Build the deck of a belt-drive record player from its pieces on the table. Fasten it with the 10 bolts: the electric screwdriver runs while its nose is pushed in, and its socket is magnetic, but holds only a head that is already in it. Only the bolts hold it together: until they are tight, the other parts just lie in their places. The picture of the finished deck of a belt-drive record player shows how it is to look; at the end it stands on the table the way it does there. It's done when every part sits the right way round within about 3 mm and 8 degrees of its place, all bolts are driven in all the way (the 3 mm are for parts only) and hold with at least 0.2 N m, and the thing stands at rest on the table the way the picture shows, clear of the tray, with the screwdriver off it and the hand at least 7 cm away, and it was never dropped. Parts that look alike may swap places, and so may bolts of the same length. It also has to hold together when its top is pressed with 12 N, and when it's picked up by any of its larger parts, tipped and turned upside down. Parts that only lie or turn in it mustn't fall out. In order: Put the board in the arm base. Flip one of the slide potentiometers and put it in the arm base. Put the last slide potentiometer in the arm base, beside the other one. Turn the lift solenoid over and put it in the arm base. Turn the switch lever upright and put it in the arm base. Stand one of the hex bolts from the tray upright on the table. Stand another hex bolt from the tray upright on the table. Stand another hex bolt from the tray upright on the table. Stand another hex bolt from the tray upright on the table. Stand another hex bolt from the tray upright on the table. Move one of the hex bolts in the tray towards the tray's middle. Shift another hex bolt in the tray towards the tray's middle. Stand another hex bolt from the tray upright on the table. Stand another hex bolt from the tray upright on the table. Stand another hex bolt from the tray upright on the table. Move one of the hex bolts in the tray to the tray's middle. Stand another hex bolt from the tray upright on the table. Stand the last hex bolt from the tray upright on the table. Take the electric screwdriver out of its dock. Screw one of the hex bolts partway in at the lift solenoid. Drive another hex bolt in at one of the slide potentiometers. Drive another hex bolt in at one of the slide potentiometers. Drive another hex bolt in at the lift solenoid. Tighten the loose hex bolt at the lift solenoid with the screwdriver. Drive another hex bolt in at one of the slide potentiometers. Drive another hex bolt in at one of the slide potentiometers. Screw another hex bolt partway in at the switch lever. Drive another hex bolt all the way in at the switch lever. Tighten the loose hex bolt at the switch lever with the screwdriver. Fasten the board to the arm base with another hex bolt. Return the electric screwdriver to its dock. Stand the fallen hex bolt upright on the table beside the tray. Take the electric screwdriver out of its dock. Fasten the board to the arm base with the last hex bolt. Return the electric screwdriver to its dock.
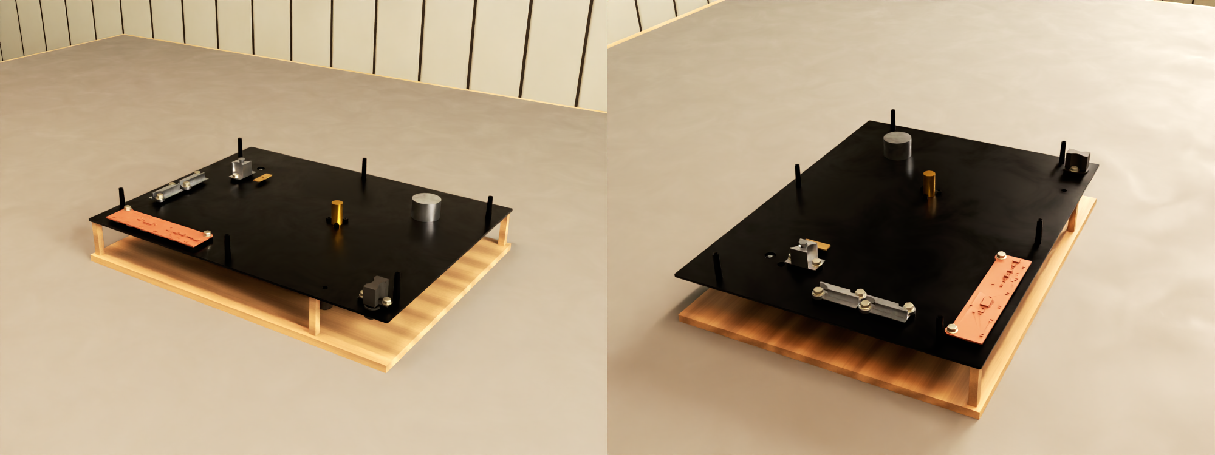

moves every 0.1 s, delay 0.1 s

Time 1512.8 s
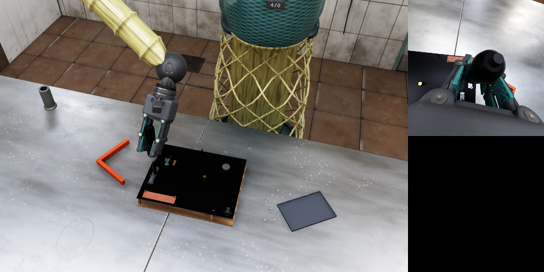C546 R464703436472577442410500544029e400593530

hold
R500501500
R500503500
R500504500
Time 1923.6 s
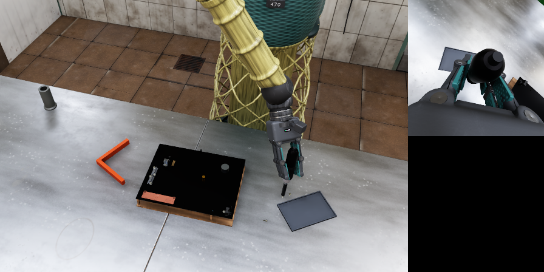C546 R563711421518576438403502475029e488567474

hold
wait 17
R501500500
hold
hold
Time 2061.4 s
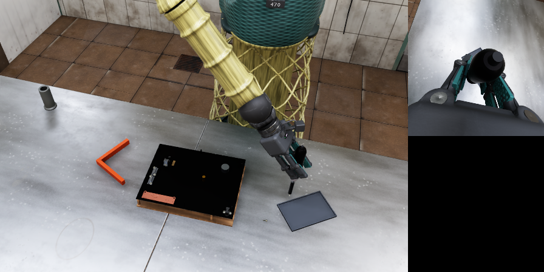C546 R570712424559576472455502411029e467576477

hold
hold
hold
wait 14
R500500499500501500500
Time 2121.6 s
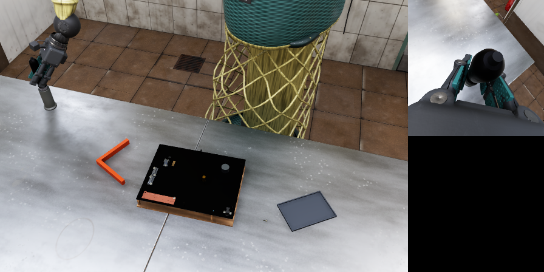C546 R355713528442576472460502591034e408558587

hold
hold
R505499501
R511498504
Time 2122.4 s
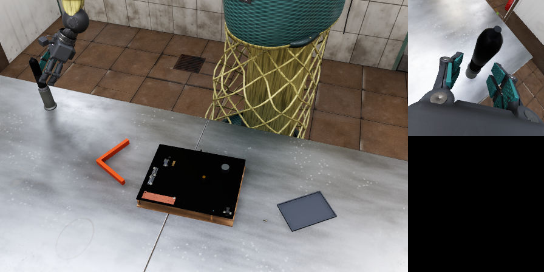C546 R364710532442576472459502591062e410555590

R526487512
R513494505
hold
hold
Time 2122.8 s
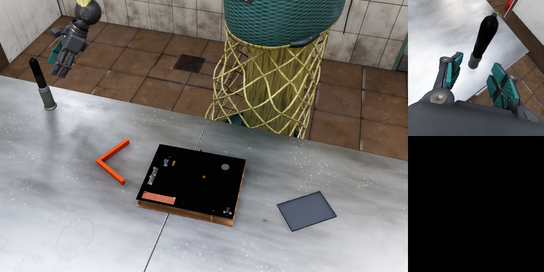C546 R373706536441576472459502591062e413549594

hold
hold
hold
hold
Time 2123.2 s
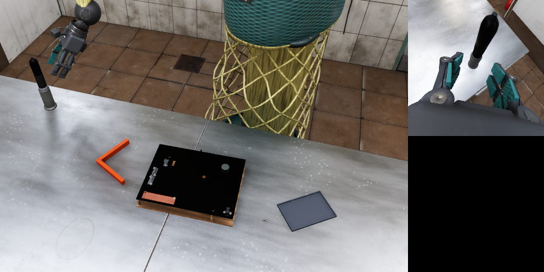C546 R373706536442576472460502591062e413549593

B500500501
R501499497 B500500506
R504499491501499500500 B500500514
R507500482501497500500 B500500523
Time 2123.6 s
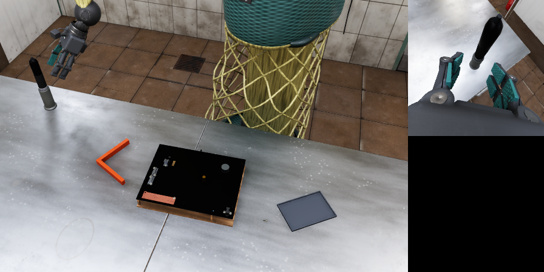C546 R373706533442576471458502591062e413549592

R509500476500496500500 B500500531
R510499475500497500500e504502485 B500500538
R511499477500497500500 B500500546
R512500478500496500500 B500500553
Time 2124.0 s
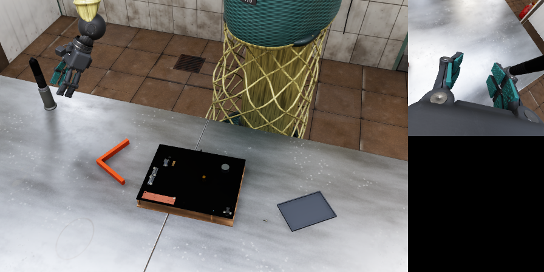C546 R385706505447577464446502584062e417549572

R513499478500496501500 B500500559
R513499480500497501500 B500500565
R514499483500497500500 B500500570
R513500485500497500500 B500500575
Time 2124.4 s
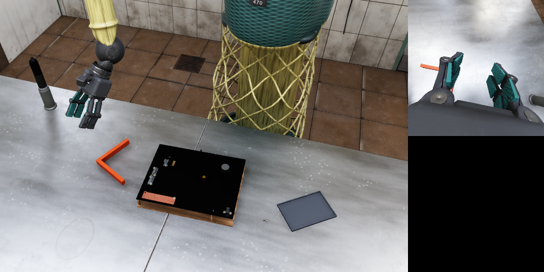C546 R412706465456576452427501569062e428550540

R512500488500498500500 B500500579
R511499490500498500500 B500500581
R510499493 B500500583
R507499496499499500500 B500500584
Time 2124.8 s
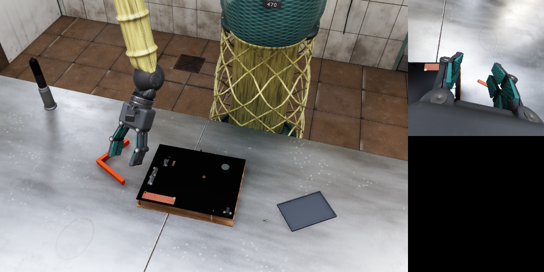C546 R453706428471577443412501547062e450550505

R505499498 B500500584
R502499499500499500500 B500500583
B500500582
R498499502500500500500 B500500580
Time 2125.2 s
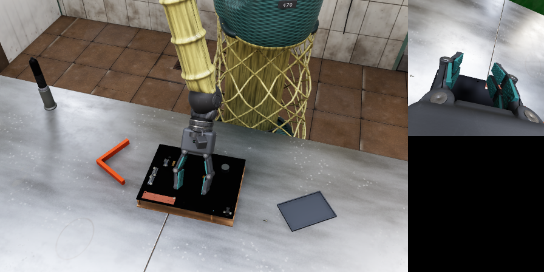C546 R500706404486576437403502523062e478550478

R495499503 B500500577
R492499503500501500500 B500500572
R489500503500502500500 B500500567
R486500503500502500500 B500500562
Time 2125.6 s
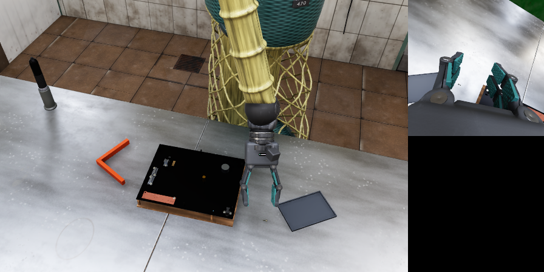C546 R543706394500577436400501502062e506550461

R484499502500502500500 B500500556
R482499501500503500500 B500500550
R479500501500503500500 B500500542
R477500501500503500500 B500500534
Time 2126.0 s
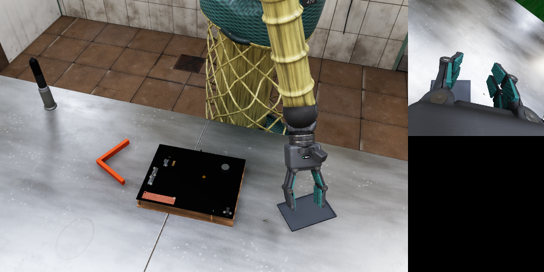C546 R569706393508577436401501489062e526549453

R475500501500503499500 B500500527
R474500500500504499500 B500500519
R473500500500504500500e478500500 B500500510
R473499500500504500500
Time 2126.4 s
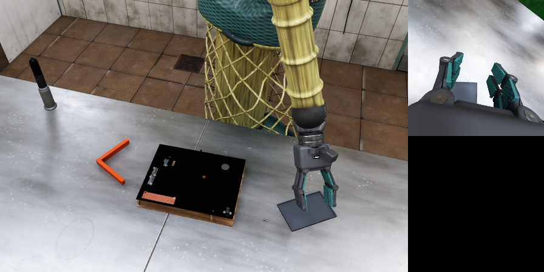C546 R573706393510577436401502487062e531549449

R475499500499503500500
R483499500499502500500
R491500500
R497500501500501501500
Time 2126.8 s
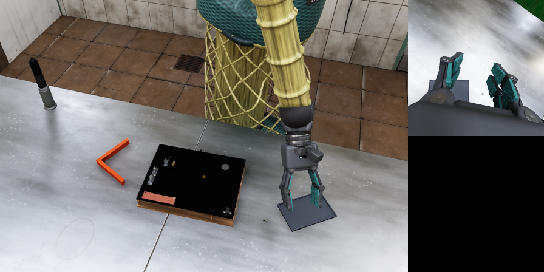C546 R564706393508576436400502491062e523549449

R499500501
hold
hold
hold
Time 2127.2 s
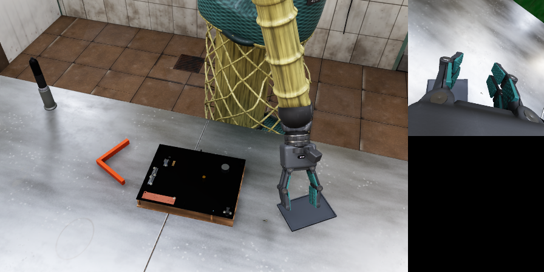C546 R564706393507576436400501491062e523549449

R502499500
R500499501
hold
hold
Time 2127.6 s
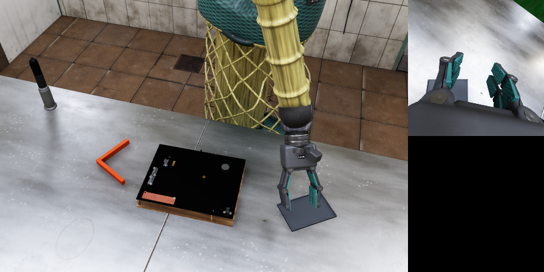C546 R564706393507576436400501492062e523549449

R501500500
R501500500
hold
hold
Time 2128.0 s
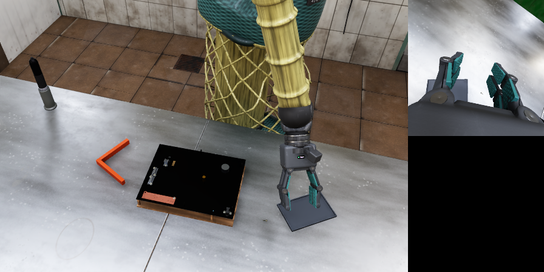C546 R564706393507576436400501492062e523549449

hold
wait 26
R501501501501500500510
R505504504503500500500
R510509507507500501531
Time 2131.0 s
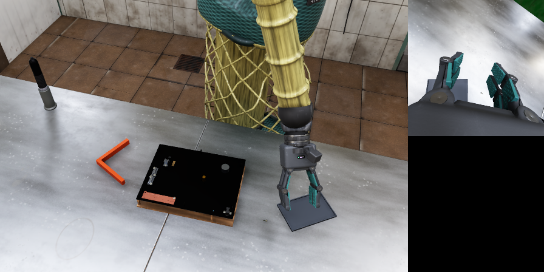C546 R564707393507577436400502492063e524549449

R515517511511500502500
R520526514514501502524
R521532515515501502500
R519532514514500502500
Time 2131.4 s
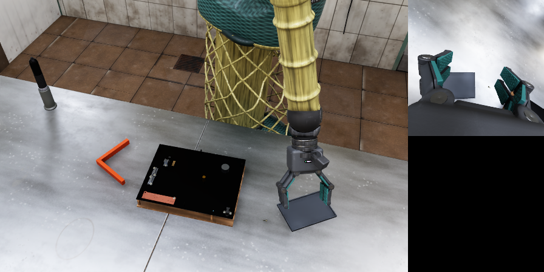C546 R570714397505585448400501492107e537550449

R514527512512500501500
R510521509508500501500
R506515506505500501500
R504511505503500500500
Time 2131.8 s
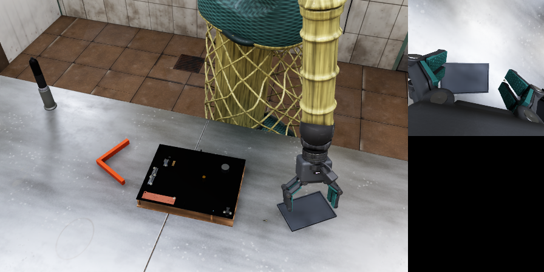C546 R576726402503593463400500493112e555556447

R502505503
R500501501501500500500
hold
hold
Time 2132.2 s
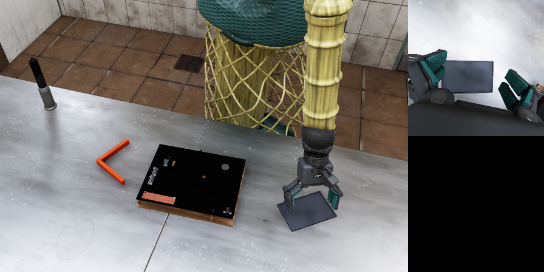C546 R577729403503594466400500493112e558558447

hold
hold
hold
hold
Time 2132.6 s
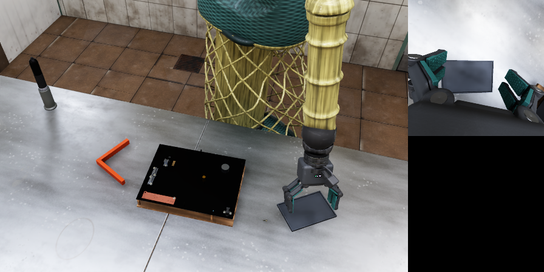C546 R577729403502594466400500493112e558558447

hold
hold
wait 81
R500499500500501500495
R498498500499504499500
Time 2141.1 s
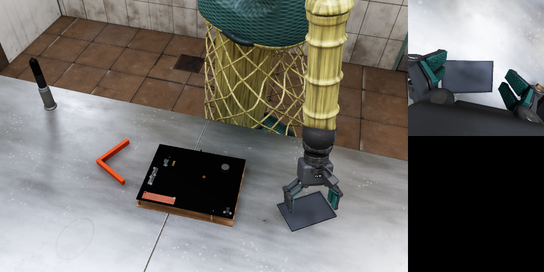C546 R577729403502594466400500493111e558558447

R496497500498507499491
R493498500496512498500
R492499500496515497492e483502495
R491499500496517497500
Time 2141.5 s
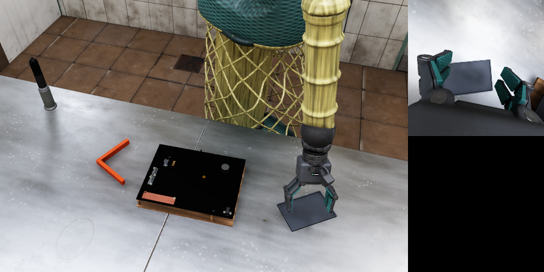C546 R575728403500593462400503507094e556558446

R490499499496518498491
R491500499496518498500e493504496
R491501499496518498492
R490501499497518499500
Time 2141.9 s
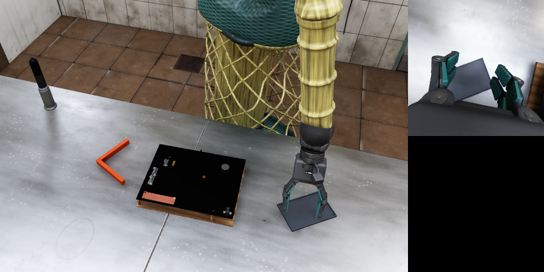C546 R571728403493590458406507532073e551559445

R489501500497518499492
R491501500497518499500
R490502500498518499491e503504498
R490502499498518500500
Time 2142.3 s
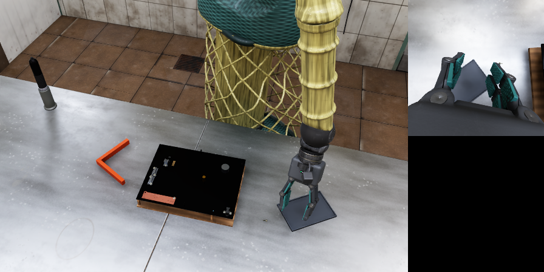C546 R566729402483589457418511556053e551560444

R490501499498518500492
R491501500499518500500
R491501501500519500492
R491502500500519500500
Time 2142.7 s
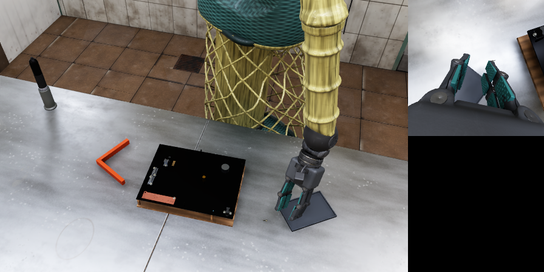C546 R562730402472588462436512576032e554562443

R490503500500518501492
R490503499500518501500
R490502500501519501496
R490502500501519501500
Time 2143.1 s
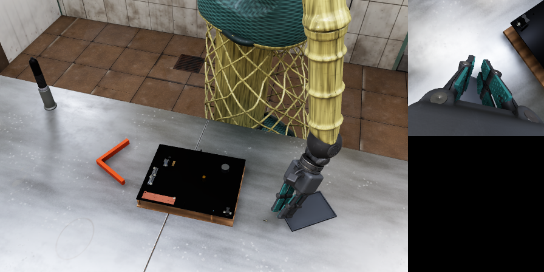C546 R557731402462588471459512591012e555564442

R491503500501518501500
R491503500502518501500
R490502501503518501500
R490502501503518501500
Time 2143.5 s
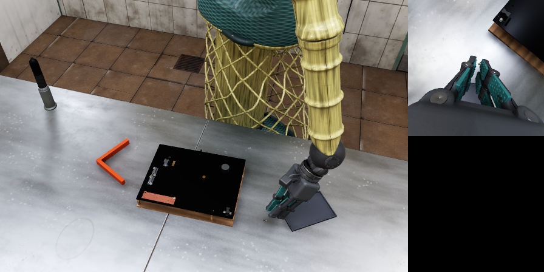C546 R553732402455588485486509599011e550568440

R490503501504518501500
R491504501504517502500
R492504500504516502500
R493503501503513501500
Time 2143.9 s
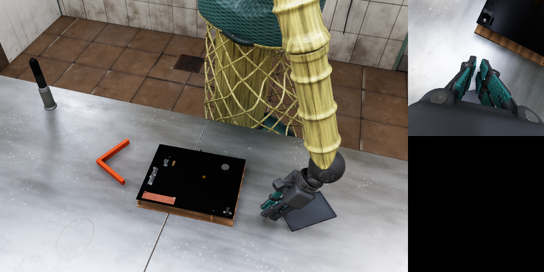C546 R549733402451587502511504599011e541573436

R494502501502510500500
R496503501502507500500
R498503500502504501500
R499502500501502501500
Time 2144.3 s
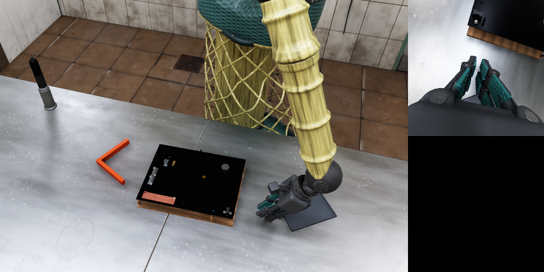C546 R547735403452587512525500597011e536577434

hold
hold
hold
hold
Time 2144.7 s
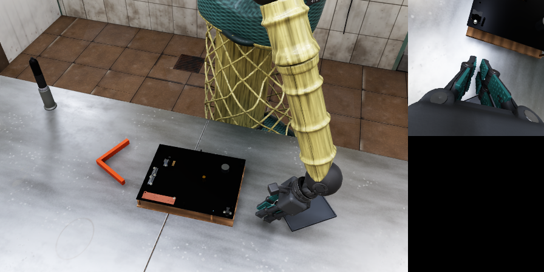C546 R547735403451586513526500597011e536578433

hold
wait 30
R499501501
R497502501
R496503501
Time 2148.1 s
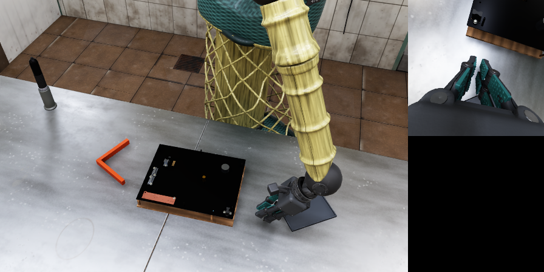C546 R546736403451586513526500597011e536578433

R497504502
R497504502
R497504502
R498504501
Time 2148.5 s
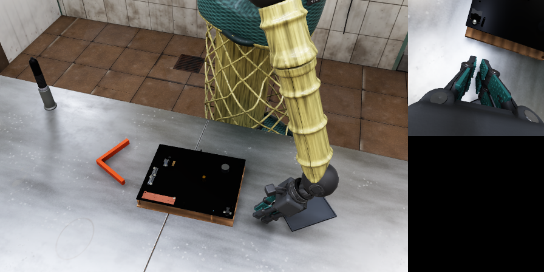C546 R545737403451586513526500597011e535579433

R499504501
R500503500
R500502500
R500502500
